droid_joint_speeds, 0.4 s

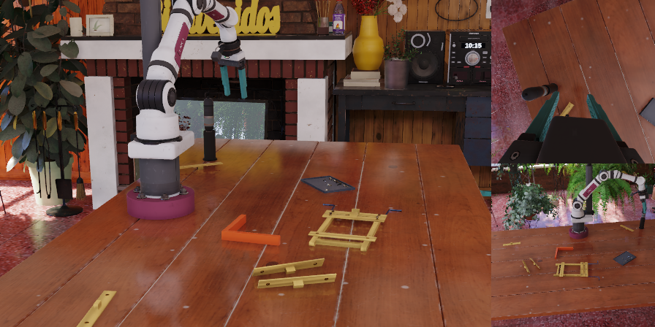R joints -82 36 70 -19 68 -2, 78 539 230, 4 27 -96, 91 -41 -7, 55. Camera 556 -1611 514, -20 95 -23, 98 20 -1

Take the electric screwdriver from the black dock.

[-0.35, 0.17, -0.41, -0.08, 0.22, -0.61, 0.31]
